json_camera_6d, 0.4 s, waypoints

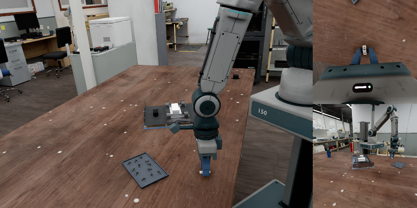R 149 198 723, 8 91 40, 5 -41 91, 24. Base. Camera 497, -7 -91 -40
{"arm": {"position": [0.149, 0.198, 0.723], "rotation": [-0.996, 0.053, 0.073, 0.045, -0.407, 0.912], "gripper": 0.024}, "base": [0.000, 0.000, 0.000]}

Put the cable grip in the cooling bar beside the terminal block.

{"arm": {"position": [0.149, 0.198, 0.723], "rotation": [-0.996, 0.051, 0.077, 0.050, -0.403, 0.914], "gripper": 0.020}, "base": [0.000, 0.000, -0.001]}
